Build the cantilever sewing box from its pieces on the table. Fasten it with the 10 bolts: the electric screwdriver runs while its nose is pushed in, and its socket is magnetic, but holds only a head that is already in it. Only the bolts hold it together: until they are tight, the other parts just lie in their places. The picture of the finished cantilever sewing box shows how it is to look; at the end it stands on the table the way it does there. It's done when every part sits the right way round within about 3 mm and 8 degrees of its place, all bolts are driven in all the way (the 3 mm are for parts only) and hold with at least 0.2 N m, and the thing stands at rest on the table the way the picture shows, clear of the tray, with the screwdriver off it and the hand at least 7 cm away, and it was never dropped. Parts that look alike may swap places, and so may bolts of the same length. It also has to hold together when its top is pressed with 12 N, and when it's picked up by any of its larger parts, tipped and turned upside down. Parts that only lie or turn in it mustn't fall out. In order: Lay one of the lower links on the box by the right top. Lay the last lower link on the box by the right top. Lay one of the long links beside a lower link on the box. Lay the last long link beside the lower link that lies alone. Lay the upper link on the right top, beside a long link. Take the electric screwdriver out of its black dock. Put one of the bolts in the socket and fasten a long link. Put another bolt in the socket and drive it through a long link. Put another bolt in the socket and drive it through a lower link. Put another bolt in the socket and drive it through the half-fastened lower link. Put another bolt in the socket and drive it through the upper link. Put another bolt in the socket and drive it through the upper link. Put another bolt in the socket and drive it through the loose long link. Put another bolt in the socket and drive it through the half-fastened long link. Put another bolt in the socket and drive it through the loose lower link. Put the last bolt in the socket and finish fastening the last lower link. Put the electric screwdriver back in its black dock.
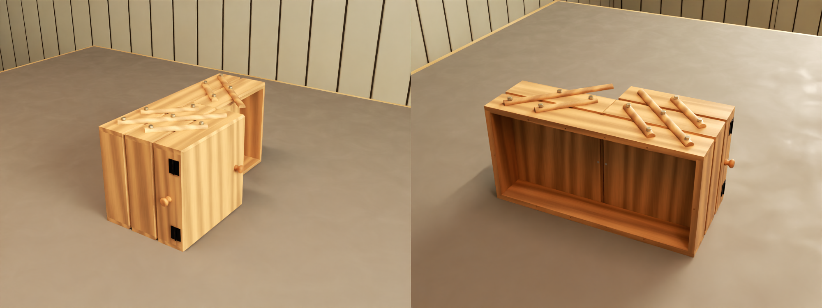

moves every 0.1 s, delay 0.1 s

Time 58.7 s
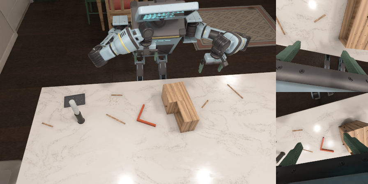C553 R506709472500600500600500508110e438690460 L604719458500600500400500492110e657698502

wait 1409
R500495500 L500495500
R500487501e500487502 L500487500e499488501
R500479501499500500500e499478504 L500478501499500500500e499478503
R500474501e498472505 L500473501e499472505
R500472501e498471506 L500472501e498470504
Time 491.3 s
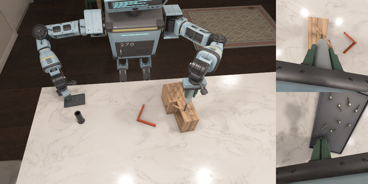C553 R367786452500600499563499422002e342688511 L564712406500600499400500492033e603680469

hold
hold
L500505500
hold
hold
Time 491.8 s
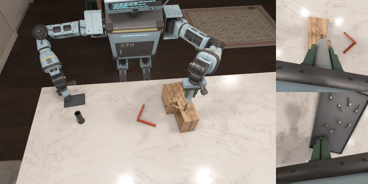C553 R367786452500600499563499422002e342688511 L564712406500600499400500492032e603683468

hold
hold
hold
hold
hold
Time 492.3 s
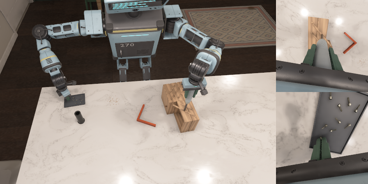C553 R367786452500600499563499422002e342688511 L564713406500600499400500492032e602683468

hold
hold
hold
hold
hold
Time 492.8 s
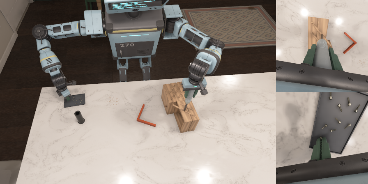C553 R367786452500600499563499422002e342688511 L564713406500600499400500492032e602683468

hold
hold
hold
hold
hold
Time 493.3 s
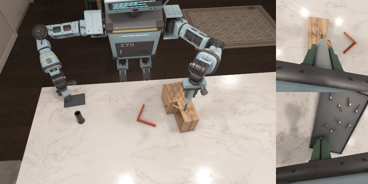C553 R367786452500600500563499422002e342688511 L564713406500600499400500492032e602683468

hold
hold
hold
hold
hold
